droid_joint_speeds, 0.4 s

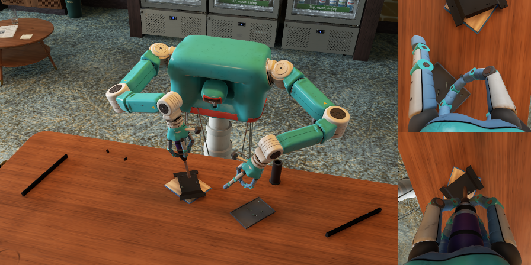R joints 77 28 -51 89 82 -97 124, 470 -28 192, 0 22 -98, 63 -76 -17, 28, tips 0 -19 123, 20 0 122, 0 22 122, -20 0 122. L joints 59 61 -59 102 -83 68 -80, 465 201 94, 0 -44 -90, -61 -71 35, 0, tips 0 6 110, 85 0 117, 0 -6 111, -85 0 117. Torso joints 393. Base. Camera 1620 368 1156, -78 -23 -58, -28 96 1

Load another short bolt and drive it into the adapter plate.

[-0.39, 0.24, 0.30, 0.44, 0.11, 0.42, -0.03, 0.90, 0.000, 0.000, 0.000, 0.000, 0.000, 0.000, 0.000, 0.000, 0.000, 0.000, 0.000, 0.000, -0.14, 0.05, 0.10, 0.13, 0.06, -0.11, -0.69, 1.00, 0.000, 0.000, 0.000, 0.000, 0.000, 0.000, 0.000, 0.000, 0.000, 0.000, 0.000, 0.000, 0.006, 0.000, 0.000, 0.000]
